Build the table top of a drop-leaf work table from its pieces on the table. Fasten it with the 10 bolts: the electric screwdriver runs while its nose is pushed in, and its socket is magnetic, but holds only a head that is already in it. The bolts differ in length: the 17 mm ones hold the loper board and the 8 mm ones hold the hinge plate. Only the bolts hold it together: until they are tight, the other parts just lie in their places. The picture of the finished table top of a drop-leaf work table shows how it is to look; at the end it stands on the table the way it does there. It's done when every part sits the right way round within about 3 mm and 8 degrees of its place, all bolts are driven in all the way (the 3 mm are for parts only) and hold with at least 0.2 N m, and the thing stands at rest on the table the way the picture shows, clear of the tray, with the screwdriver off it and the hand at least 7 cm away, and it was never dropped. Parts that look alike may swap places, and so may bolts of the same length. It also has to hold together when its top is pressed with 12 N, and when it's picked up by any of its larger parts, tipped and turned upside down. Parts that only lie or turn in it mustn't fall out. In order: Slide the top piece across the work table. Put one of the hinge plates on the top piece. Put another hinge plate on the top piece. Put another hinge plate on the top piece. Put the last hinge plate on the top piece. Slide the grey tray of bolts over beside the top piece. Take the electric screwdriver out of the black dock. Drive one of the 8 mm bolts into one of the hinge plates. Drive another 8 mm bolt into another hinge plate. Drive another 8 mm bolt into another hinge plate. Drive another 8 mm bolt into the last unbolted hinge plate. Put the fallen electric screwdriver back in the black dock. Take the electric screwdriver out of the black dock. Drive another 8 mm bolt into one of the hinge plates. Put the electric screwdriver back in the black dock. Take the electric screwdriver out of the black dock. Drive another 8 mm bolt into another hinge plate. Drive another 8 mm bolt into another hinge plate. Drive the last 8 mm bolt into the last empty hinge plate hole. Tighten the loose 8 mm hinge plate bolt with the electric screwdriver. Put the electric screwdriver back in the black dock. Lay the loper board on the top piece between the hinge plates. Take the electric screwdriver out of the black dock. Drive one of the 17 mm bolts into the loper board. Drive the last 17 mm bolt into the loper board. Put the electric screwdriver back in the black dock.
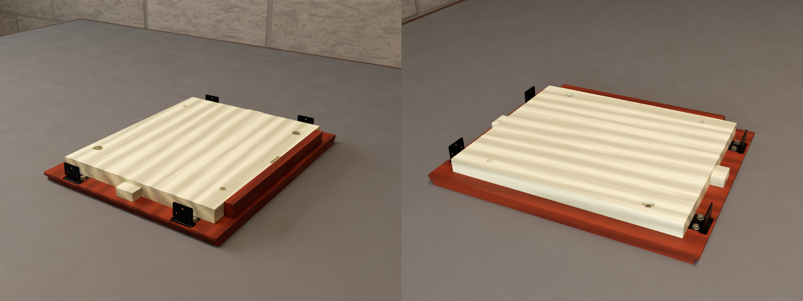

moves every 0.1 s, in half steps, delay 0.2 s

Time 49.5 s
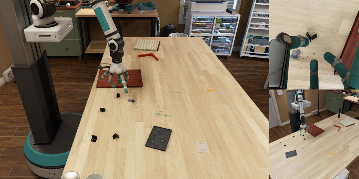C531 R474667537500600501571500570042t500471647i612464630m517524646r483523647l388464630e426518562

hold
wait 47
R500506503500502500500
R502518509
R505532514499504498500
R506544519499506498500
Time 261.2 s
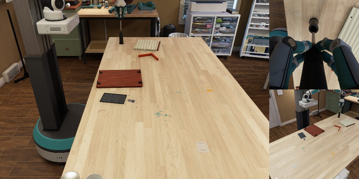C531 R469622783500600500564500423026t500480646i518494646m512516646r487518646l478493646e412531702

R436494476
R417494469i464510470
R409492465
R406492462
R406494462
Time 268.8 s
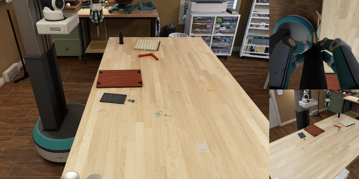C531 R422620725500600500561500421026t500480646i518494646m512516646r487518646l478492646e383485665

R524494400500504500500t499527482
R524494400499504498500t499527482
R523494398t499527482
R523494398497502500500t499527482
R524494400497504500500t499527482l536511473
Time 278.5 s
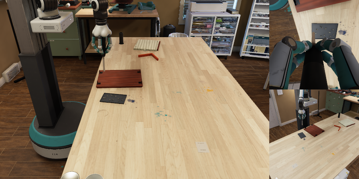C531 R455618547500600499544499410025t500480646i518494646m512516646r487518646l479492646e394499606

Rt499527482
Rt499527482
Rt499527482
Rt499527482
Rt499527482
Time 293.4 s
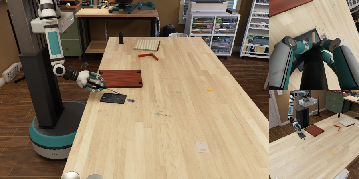C531 R448668534588546514514504401025t500480646i517494646m512516646r487518646l479493646e380546563

R493516501505502490500t498527482
Rt498527482
Rt498527482
R500498503t498527482
Rt498527482i465511471
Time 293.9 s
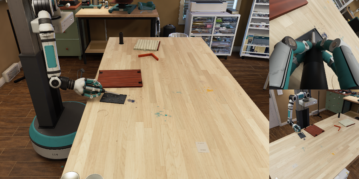C531 R445674533594531514510516402025t500480646i517495646m512516646r487518646l479493646e376560560

Rt498527482
R498496501t498527482
Rt498527482
Rt498527482
Rt498527482
Rt498527482
Rt498527482
Rt498527482
Rt498527482l535512474
Rt498527482
Rt498527482
Rt498527482
Rt498527482
Rt498527482
R498498501t498527482
R503502503t498527482
R505506503t498527482
R507506502t498527482
R507504502t498527482
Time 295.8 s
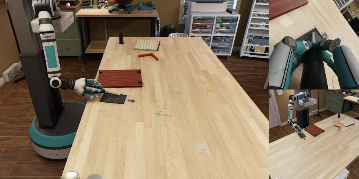C531 R446675533594531514510516402025t500480646i517494646m512516646r487518646l479493646e377561560

Rt498527482
Rt498527482
R498500501t498527482
Rt498527482
Rt498527482
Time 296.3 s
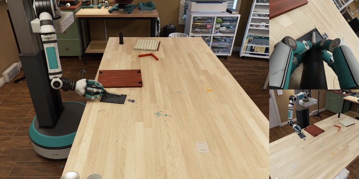C531 R447676533594530514510516402025t500480646i518494646m512516646r487518646l479493646e378562560

Rt498527482
Rt498527482
Rt498527482
Rt498527482r521467470
Rt498527482l535511473
Rt498527482
Rt498527482
Rt498527482
Rt498527482
Rt498527482
Rt498527482
Rt498527482
Rt498527482
Rt498527482
R501498502498500501500t498527482i465512470
R505496506t498527482m480475477
R509494511t498527482l535510473
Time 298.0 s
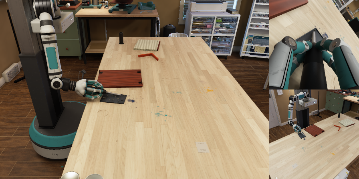C531 R447676533594530514510516402025t500480646i517494646m512516646r487518646l479493646e378563560

R512494511t498527482i465512471m480474478
R509496508t498527482r521467470l535511473
R510496505t498527482r521467471
R510498505t498527483
R508498503t498527483
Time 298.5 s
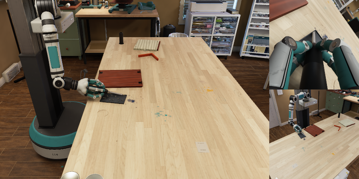C531 R450676535594531514509515402025t500480646i517495646m512516646r487518646l479493646e379562561

R507498502t498526483
R507496502t498526482
R507496502t498526482
R507496502t498526482
R507498502t498526482
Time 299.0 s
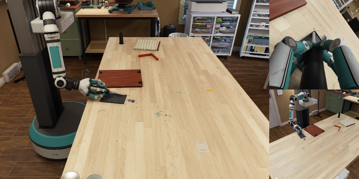C531 R452676535594531513509515402025t500480646i517495646m512516646r487518646l479493646e381562561

R507498502t498526482
R504498502508500501500t498526482
R503498503532510504500t498526482m480474477
R500498503552516508500t498526482
R500496503558520508500t498526482
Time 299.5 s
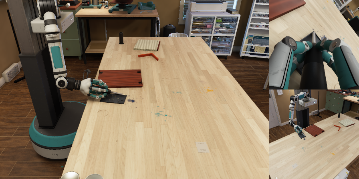C531 R454676534594531513507520402025t500480646i517495646m512516646r487518646l479493646e382562562

R503498503559520507500t498526482
R501498504560520508500t498526482
R500498503560520508500t498526482
R503498503560520508500t498526482
R500498503559520507500t498526482
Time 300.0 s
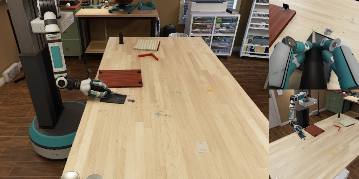C531 R454676534595531511486568428025t500480646i517495646m512516646r487518646l479493646e382562562

R500498503559520507500t498526482l535512473
R503498503560520508500t498526482
R503498503559520510500t498526482
R501498504559520510500t498526482
R503500503559520507500t498526483r520466470
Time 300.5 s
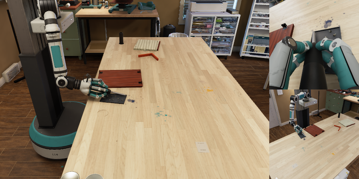C531 R454676534595531509471593479025t500480646i517495646m512516646r487518646l479493646e383561562

R503500503559520507500t499526482r520466469
R503498503559520510500t499526482r520466470
R503498503559520510500t499526482
R503498503559520510500t499526482
R503498503559520510500t499526482
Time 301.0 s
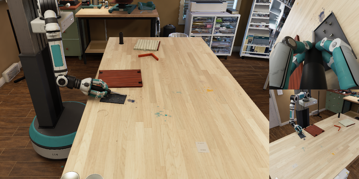C531 R454676534594533508466587536025t500480646i517494646m512516646r487518646l479493646e383560562

R503500503560520508500t499526483
R501500504560520508500t499526483i466512472
R501500504558520508500t499526483
R502498506549518508500t499526482r521466469
R504498505528508505500t499526482
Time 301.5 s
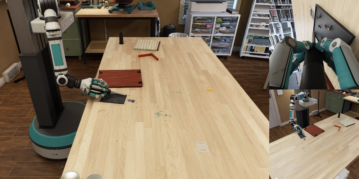C531 R454676534593535508472555579025t500480646i517494646m512516646r487518646l479492646e383559562

Rt499526482
R503500503501498502500t499526483
Rt499526483
Rt499526483
Rt499526483l534513473
R498492501t499526483
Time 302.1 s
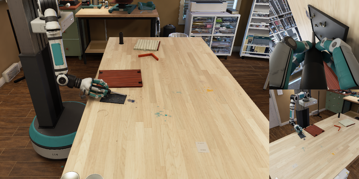C531 R454676534593536508479535591025t500480646i517494646m512516646r487518646l479492646e383558562

R494486500498498501500t499526483
R495476497490494506500t499526483m480474477r520467470
R496470495478490511500t499526483
R502462499466482516500t499526483
R508458501456476523500t499526483
R513456499450472525500t499526483
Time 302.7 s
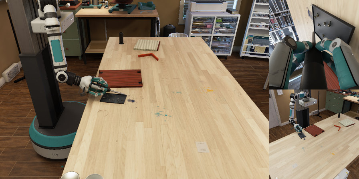C531 R453673533591541508474541587025t500480646i517495646m512516646r487518646l479493646e383552563

R515458502450468528500t499526483
R517460504451466529500t499526483l534513473
R522460504453464528500t499526483
R525462505457460527500t499526483
R527464506460456527500t499526483
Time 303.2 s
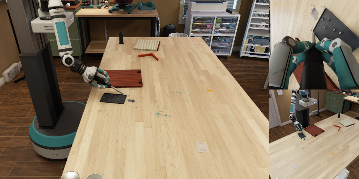C531 R456664533578562508445562556025t500480646i517495646m512516646r487518646l479493646e388533572

R527468506461454529500t499526483
R527468506463454527500t499526483
R529470506466452527500t499526483l534514473
R531474508470450529500t499526483
R533478508472448529500t499526483
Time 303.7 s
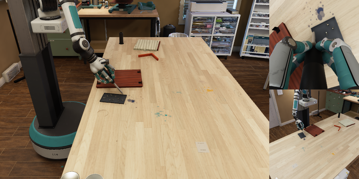C531 R464655534554584505416554498025t500480646i517495646m512516646r487518646l479493646e395521582

R532480509475448530500t499526483
R532482509478446530500t499526483
R532484509482444531500t499526483
R529488509485448529500t499526483
R526490509490454525500t499526483
